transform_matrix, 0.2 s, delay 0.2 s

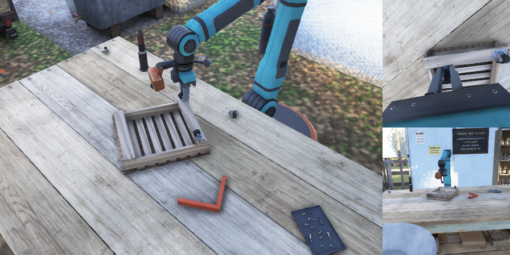R 470 -80 130, 0 1 -100, 39 92 1, 19. Base. Camera 1161 638 889, -52 -52 -68, -69 72 -1
matrix: -0.919 0.393 0.000 0.470 0.393 0.919 0.005 -0.080 0.002 0.005 -1.000 0.130; gripper: 0.019
base: 0.000 0.000 0.000

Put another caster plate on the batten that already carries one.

matrix: -0.882 0.472 -0.007 0.471 0.472 0.882 0.000 -0.093 0.006 -0.003 -1.000 0.126; gripper: 0.011
